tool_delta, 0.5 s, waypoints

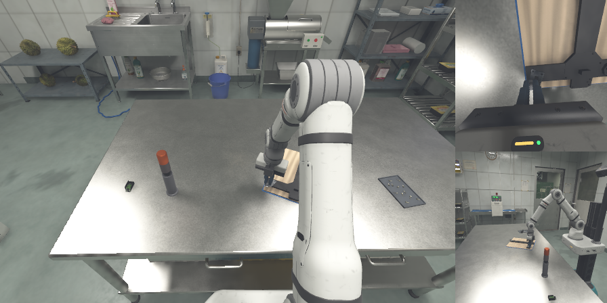R 165 692 561, 0 100 0, 91 0 -42, 7. Base. Head 0 43. Camera 731, 0 69 73, 100 0 0

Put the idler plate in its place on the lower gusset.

R500500506500500498493 B500500500
